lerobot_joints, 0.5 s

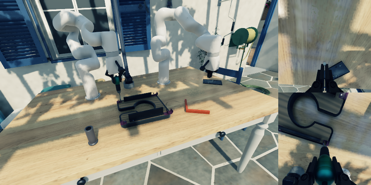R joints 24 -32 17 149 9 62 17, 292 -125 202, 1 0 -100, 27 -96 1, 36. L joints -28 -9 -10 146 -13 43 -108, 342 578 125, -6 11 -99, -98 -19 4, 2. Camera 1072 -184 487, -86 22 -46, 29 95 -8
{"right_j1.pos": 23.7, "right_j2.pos": -32.0, "right_j3.pos": 16.5, "right_j4.pos": 149.4, "right_j5.pos": 9.3, "right_j6.pos": 61.7, "right_j7.pos": 17.4, "right_grip.pos": 41, "left_j1.pos": -28.2, "left_j2.pos": -9.4, "left_j3.pos": -9.8, "left_j4.pos": 145.9, "left_j5.pos": -13.0, "left_j6.pos": 43.0, "left_j7.pos": -107.7, "left_grip.pos": 2}

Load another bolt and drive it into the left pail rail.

{"right_j1.pos": 23.7, "right_j2.pos": -31.9, "right_j3.pos": 16.5, "right_j4.pos": 149.8, "right_j5.pos": 9.4, "right_j6.pos": 61.4, "right_j7.pos": 17.3, "right_grip.pos": 0, "left_j1.pos": -19.1, "left_j2.pos": -8.8, "left_j3.pos": -2.6, "left_j4.pos": 144.4, "left_j5.pos": -3.5, "left_j6.pos": 46.9, "left_j7.pos": -100.0, "left_grip.pos": 0}
